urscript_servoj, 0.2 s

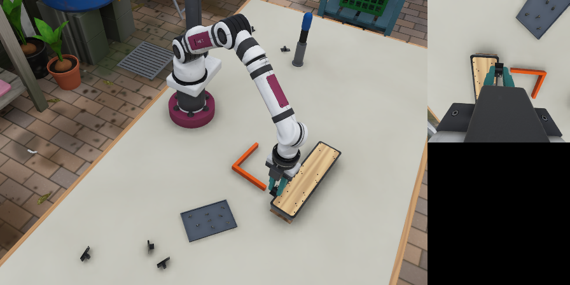R joints 28 45 80 -19 66 56, 421 -224 863, -2 -1 -100, -98 19 2, 17. Camera 539 -804 1764, -31 55 -78, 87 49 1
servoj([0.4801, 0.7843, 1.3925, -0.3329, 1.1470, 0.9752])
rq_move(201)

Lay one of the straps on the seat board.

servoj([0.4678, 0.8241, 1.3649, -0.3074, 1.1206, 0.9668])
rq_move(216)
